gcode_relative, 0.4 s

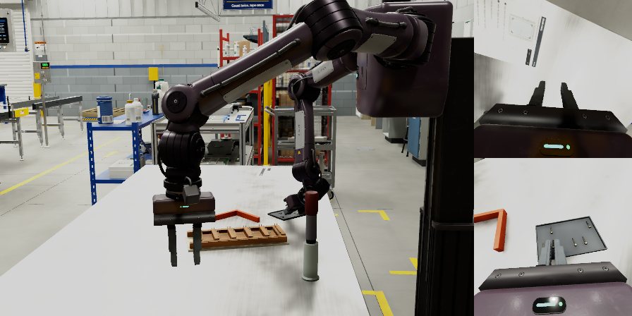R 316 -457 787, 45 -67 -59, -83 -56 -1, 6. L 520 483 976, 0 0 -100, 97 26 0, 31. Base. Camera 342 1362 1336, 9 -98 -19, -100 -9 -1

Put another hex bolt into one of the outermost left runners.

T1 G91 G1 X29.1 Y28.0 Z18.4 A11.4 B-6.6 C-8.0 S0.1
T2 G91 G1 X0.0 Y-0.4 Z0.2
